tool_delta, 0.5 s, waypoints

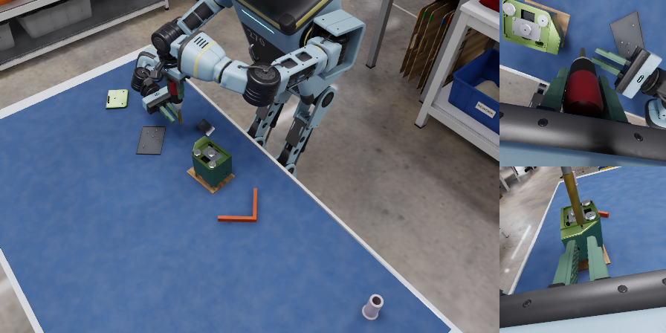R -260 1153 1143, 64 23 -73, -75 0 -66, 14. L -234 997 1109, 0 100 0, -77 0 64, 37. Base. Camera 1329, 1 78 63, 100 -1 0

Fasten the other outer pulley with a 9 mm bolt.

R478504471518486477500 L515453507501500528490 B500500500
